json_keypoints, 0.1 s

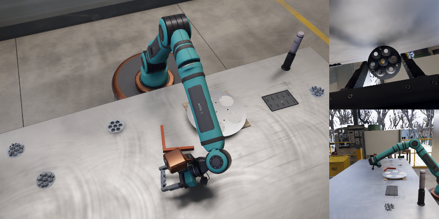R 915 76 41, 10 -88 -46, 99 12 0, 75. Base. Camera 1384 87 1046, -63 -1 -78, -2 100 0
{"arm": {"points": [902.6, 181.3, 96.0, 868.1, 70.0, 40.6, 962.1, 81.0, 40.8]}, "base": [0.0, 0.0, 0.000]}

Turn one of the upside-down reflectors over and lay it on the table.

{"arm": {"points": [901.7, 190.2, 95.5, 868.0, 81.6, 35.5, 959.6, 92.3, 35.6]}, "base": [0.1, -0.1, 0.000]}
